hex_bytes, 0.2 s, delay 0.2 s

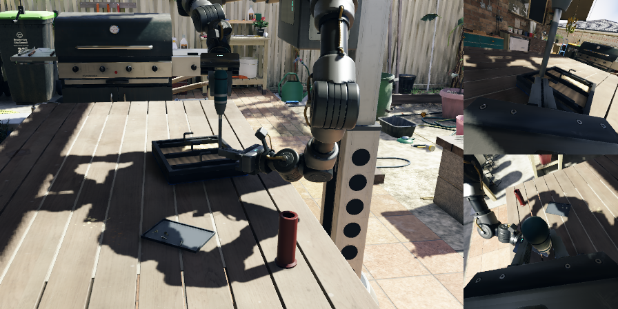R -27 257 1220, 5 64 -77, -100 0 -6, 36. L -17 434 1216, -85 2 53, 53 0 85, 2. Base. Camera 543, 1 34 94, 100 -2 0

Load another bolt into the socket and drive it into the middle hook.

8058007FB800800800C25800800800800800800F4B800800800
